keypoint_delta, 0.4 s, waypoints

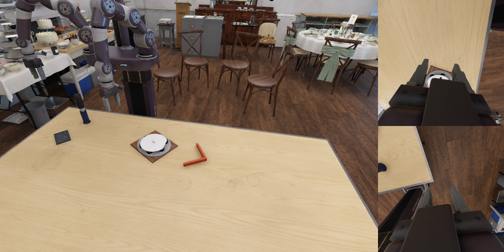R -981 525 1234, 0 100 1, -97 0 25, 48. L -426 580 968, 1 100 -1, 52 1 85, 62. Base. Camera 782, 1 59 80, 100 -2 0

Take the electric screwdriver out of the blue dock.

R500500500500500500500500500 L351464569491500506509500496 B500500500
